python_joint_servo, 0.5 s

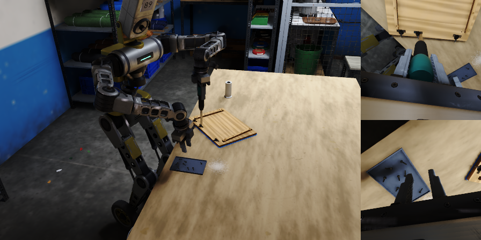R joints 91 43 -110 95 -83 61 45, 463 -163 66, 1 22 -98, -7 97 22, 30. L joints 94 31 -87 111 95 -94 -45, 385 84 200, 0 1 -100, 82 -57 -1, 36. Torso joints 377. Base. Camera 1139 -1091 888, -52 69 -51, 81 59 -4
right.servo_j([1.580, 0.755, -1.915, 1.665, -1.449, 1.057, 0.786])
right.gripper.move(0.030)
left.servo_j([1.641, 0.549, -1.519, 1.938, 1.653, -1.643, -0.786])
left.gripper.move(0.036)
torso.move(0.377)
base.move(0.000, 0.000, 0.000)

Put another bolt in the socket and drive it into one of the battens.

right.servo_j([1.600, 0.668, -2.002, 1.610, -1.559, 1.157, 1.135])
left.servo_j([1.643, 0.550, -1.517, 1.937, 1.655, -1.644, -0.786])
left.gripper.move(0.026)
